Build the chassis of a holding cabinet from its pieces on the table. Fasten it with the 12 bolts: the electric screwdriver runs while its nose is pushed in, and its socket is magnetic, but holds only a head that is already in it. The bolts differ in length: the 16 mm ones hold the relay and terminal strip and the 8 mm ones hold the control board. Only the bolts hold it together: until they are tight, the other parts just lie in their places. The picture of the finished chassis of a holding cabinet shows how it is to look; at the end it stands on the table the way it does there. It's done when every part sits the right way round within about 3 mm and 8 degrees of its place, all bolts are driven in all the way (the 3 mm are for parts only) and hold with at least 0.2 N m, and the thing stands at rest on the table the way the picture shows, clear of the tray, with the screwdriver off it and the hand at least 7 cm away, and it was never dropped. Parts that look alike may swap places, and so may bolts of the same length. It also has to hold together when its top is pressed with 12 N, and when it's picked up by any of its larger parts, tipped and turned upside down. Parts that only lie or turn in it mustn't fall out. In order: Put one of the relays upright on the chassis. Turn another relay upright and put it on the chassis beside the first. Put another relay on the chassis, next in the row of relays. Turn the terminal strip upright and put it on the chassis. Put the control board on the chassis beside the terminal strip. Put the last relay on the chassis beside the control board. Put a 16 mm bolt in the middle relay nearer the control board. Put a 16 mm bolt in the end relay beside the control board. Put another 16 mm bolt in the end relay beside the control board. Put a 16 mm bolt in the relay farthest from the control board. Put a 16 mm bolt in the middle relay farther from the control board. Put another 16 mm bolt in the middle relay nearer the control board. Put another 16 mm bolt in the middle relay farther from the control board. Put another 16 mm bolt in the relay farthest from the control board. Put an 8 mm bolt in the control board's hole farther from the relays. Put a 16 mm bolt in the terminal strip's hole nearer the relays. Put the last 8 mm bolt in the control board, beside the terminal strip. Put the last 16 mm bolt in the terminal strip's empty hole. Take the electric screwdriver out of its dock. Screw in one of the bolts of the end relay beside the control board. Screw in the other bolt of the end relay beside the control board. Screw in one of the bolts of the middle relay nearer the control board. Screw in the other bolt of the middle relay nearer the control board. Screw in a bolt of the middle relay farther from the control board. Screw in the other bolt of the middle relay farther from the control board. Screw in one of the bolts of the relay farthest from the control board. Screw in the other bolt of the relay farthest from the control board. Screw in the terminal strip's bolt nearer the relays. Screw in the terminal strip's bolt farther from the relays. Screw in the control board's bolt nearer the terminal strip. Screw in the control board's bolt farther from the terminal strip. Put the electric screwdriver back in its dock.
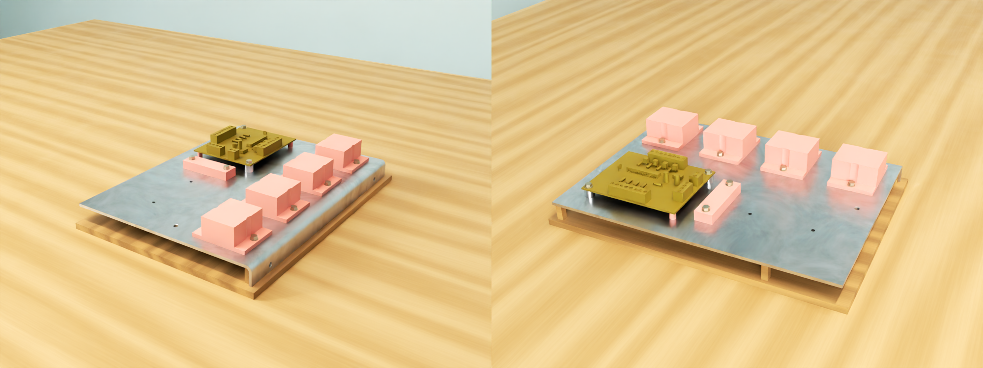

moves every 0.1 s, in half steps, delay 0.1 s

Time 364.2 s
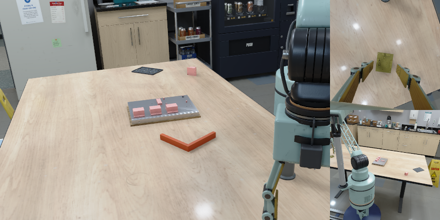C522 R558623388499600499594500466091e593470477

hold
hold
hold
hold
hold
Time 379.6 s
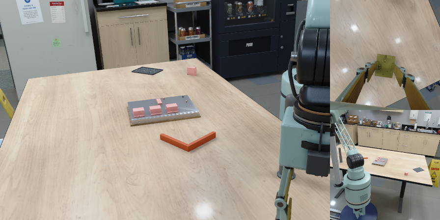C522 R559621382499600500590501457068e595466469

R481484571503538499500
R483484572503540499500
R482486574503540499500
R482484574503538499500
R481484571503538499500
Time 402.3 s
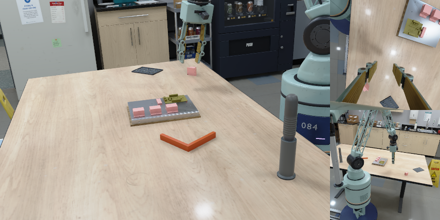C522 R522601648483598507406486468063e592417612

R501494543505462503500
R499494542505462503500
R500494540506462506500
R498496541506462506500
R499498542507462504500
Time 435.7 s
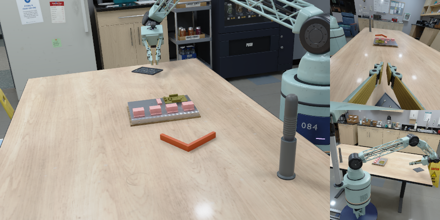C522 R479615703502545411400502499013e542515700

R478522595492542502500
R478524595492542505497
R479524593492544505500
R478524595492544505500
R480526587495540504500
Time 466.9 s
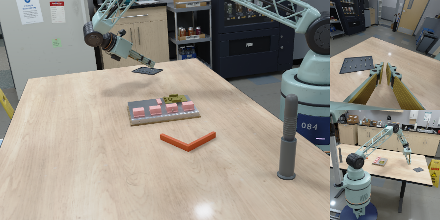C522 R474617695567556549560499420012e504496627

R485522573519460486500
R482522574519460488500
R483524568518464490500
R486530555516468494500
R491534537512476496500
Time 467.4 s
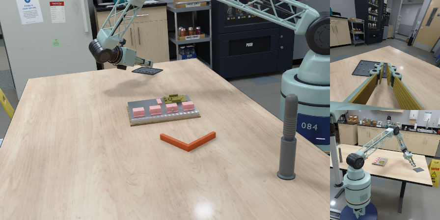C522 R471624715554539575581499442011e500505628

R492528516
R493522503504492500500
R497512498502496501500
hold
hold
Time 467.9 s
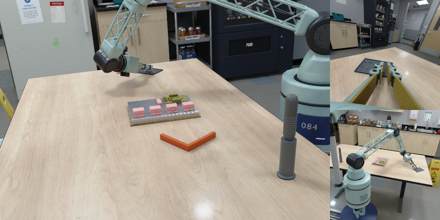C522 R470629717550536579585500447011e499509628

hold
hold
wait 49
R500502500
R500506500
R500510500503500499500
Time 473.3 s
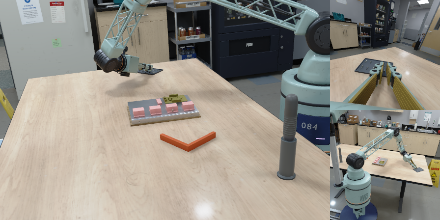C522 R470629717549536579585500447012e499508628

R500510500
R500508500
R500504500
R500504500
hold
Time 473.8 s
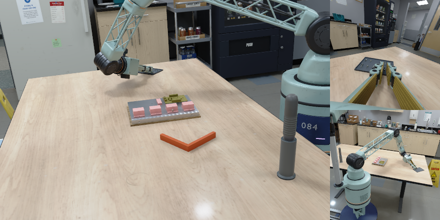C522 R470631717549535580585501447011e498510628

R500500500500500500489
hold
hold
hold
hold
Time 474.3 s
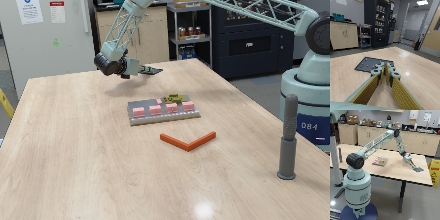C522 R470631717549535580585501447006e498511628

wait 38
R500496500
R500488500
R502478494
R507468478495496504500
R514462455489494507500
R524462428479490510500
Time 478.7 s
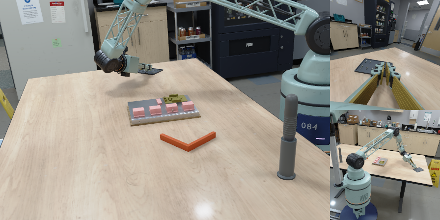C522 R471626715547537580586501449006e501501625

R531466411473490513500
R533468403470490514500
R533470403468490513500
R533470403466490512500
R532470402465490511500
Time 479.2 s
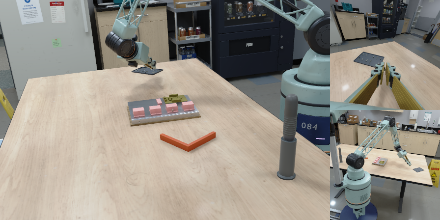C522 R478619694533554577592502460006e513476614

R532474402466490509500
R532476402466490509500
R532478402466490509500
R533478403464488508500
R532482402464488505500
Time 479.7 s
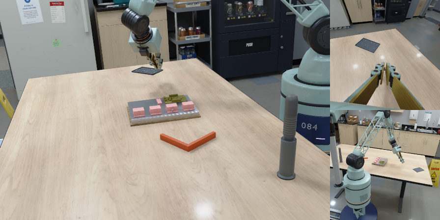C522 R487612666516576563596502473006e537447602

R532482402464488505500
R530486401464488505500
R532488402465488504500
R530492401463486503500
R530494401463486503500
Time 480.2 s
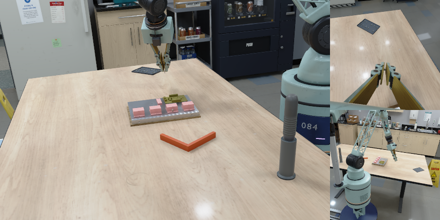C522 R494608643505589545599502484006e553435597

R530496403461486501500
R530500403462486500500
R530504403462486500500
R529508402462486500500
R529508402463486498500
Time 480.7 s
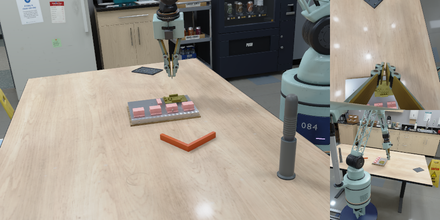C522 R502607618499598520600501497006e566426594

R527510401462484497500
R527512401462484497500
R525514405462484497500
R526518407463486495500
R523526420467488496500
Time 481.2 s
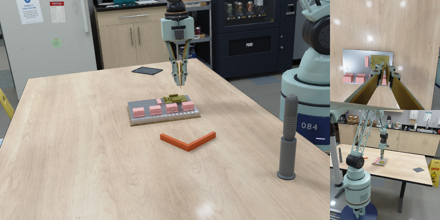C522 R511611592500600491599501512006e568425592

R512540448478492498500
R505550477487496499500
R500544493
R498528499
R500512500
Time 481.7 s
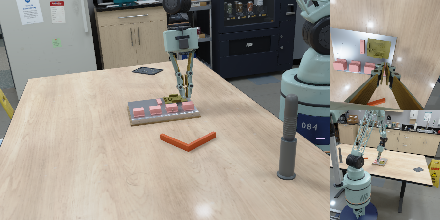C522 R513620582504598479599500517006e559430594

hold
hold
hold
hold
hold
hold
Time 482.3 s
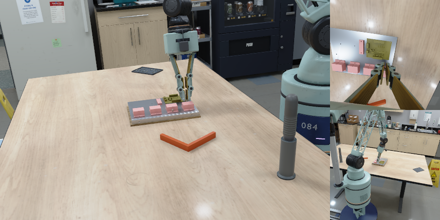C522 R513621582503598478599501517006e558431594

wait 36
R498502499
R498504499
R497504498
R498504499
R498504499
R500504500
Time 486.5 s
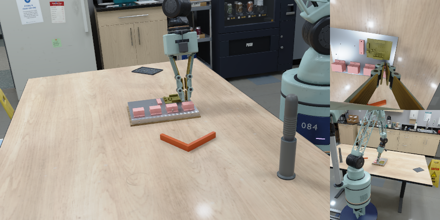C522 R513622582503598479599500517006e557432594

hold
hold
R500500500
R500502500
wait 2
R501504498
R501508498
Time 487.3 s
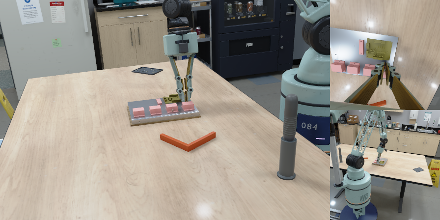C522 R513623582503598478599501516006e556432594

R501512498
R500500500
hold
hold
hold
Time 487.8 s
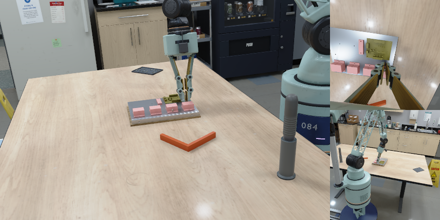C522 R513623582503598478599500517006e556432594

hold
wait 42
R501500498
hold
hold
hold
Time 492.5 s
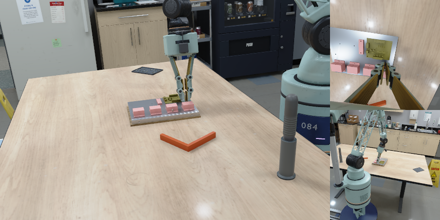C522 R513623582503598479599501517006e557432594

R500502500
hold
hold
R500502500
R500506500
R500510500
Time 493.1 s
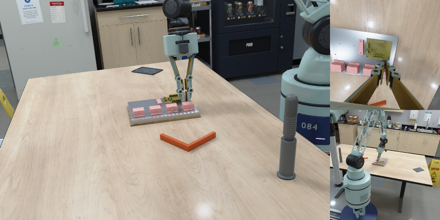C522 R513623582503598479599501516006e556432594

R500510500
R500508500
hold
hold
hold
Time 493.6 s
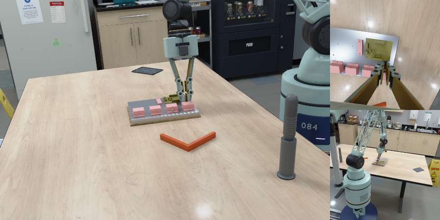C522 R513625582503598478599501517006e554433594

hold
hold
hold
hold
hold
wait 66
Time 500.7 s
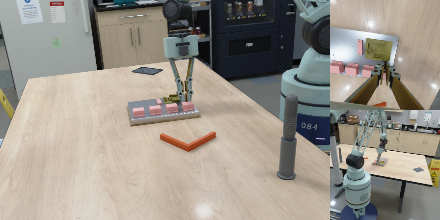C522 R513625582503598479599501517006e554433594

hold
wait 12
R500500500500500500514
R500500500500500500506
hold
hold
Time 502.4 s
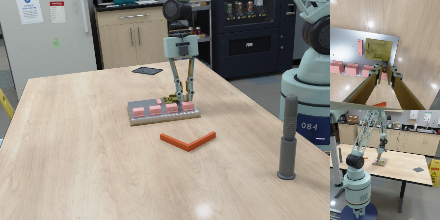C522 R513625582503598479599501517021e554433594

hold
hold
R500498500
R499490502
R500480504
R496462514500504500500
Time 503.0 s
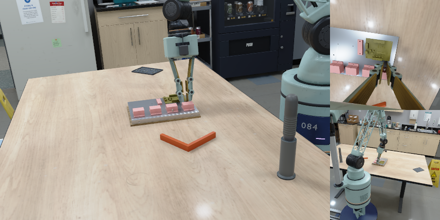C522 R513625582503598479599501516012e555433594

R494450525503510499500
R490454534507522500500
R488472542512532500500
R487486546514536500500
R487490546515536498500
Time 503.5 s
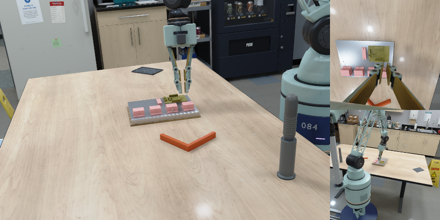C522 R511615588500598482600501502012e565427595

R487492544515538498500
R486492545517538496500
R484492547517538496500
R482492548518538495500
R483492546518538495500
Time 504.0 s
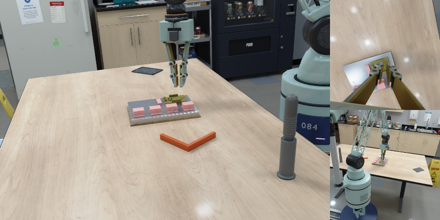C522 R507612600498600493595500470012e567426596

R484492544516538494500
R484490544516538494500
R483492546515538491500
R482492548514538490500
R482494548514538490500
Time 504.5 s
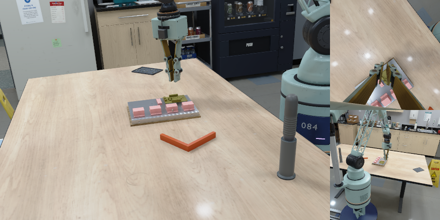C522 R503610611503600504580500440012e564428597

R483494549514536490500
R484494547512536489500
R483496549510538488500
R482498548510538488500
R482500548510536488500
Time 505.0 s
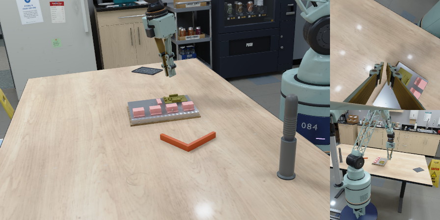C522 R499608623516598509555499416012e557433602

R482500548509536486500
R481500549507536488500
R482500548506536487500
R483500549504536486500
R482502550505538484500
